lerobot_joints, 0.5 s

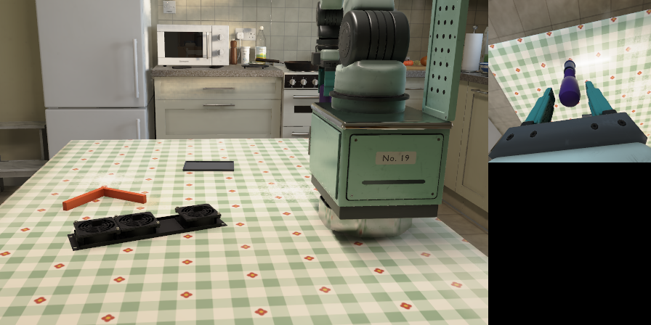R joints 90 35 -5 102 4 42 -97, -35 -518 220, -1 -1 -100, 0 100 -1, 60. Camera 362 1009 400, -10 -96 -25, -100 10 1
{"j1.pos": 90.4, "j2.pos": 35.3, "j3.pos": -4.8, "j4.pos": 102.3, "j5.pos": 3.7, "j6.pos": 42.4, "j7.pos": -97.1, "grip.pos": 64}

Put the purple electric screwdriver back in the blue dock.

{"j1.pos": 90.2, "j2.pos": 31.4, "j3.pos": -5.2, "j4.pos": 100.6, "j5.pos": 3.2, "j6.pos": 47.9, "j7.pos": -96.8, "grip.pos": 64}
